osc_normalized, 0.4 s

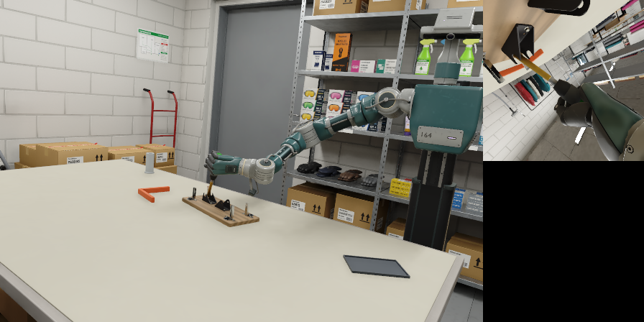R 468 -676 179, -16 -95 27, 95 -22 -22, 0, tips 35 65 102, 20 39 66, 5 38 66, -10 35 60, -23 34 57. Base. Camera 1482 224 420, -79 -58 -18, -60 79 9

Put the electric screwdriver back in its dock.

[-0.005, -0.010, 0.254, 0.012, -0.006, 0.001, 0.99, 0.000, 0.000, 0.000, 0.000, 0.000, 0.000, 0.000, 0.000, 0.000, 0.000, 0.000, 0.000, 0.000, 0.000, 0.000, 0.000, 0.000, 0.000]
